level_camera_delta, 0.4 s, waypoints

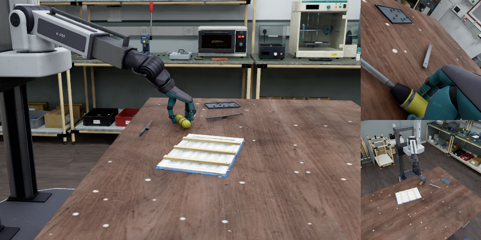R 2 384 1440, 1 100 0, 94 -1 33, 33, tips 15 21 122, 21 68 123, 4 68 123, -12 69 119, -27 75 108. Base. Camera 1165, 0 26 97, 100 0 0

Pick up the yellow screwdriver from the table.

R500500500500500500484t500509498i500494499m500498500r500498500l500489500 B500500500
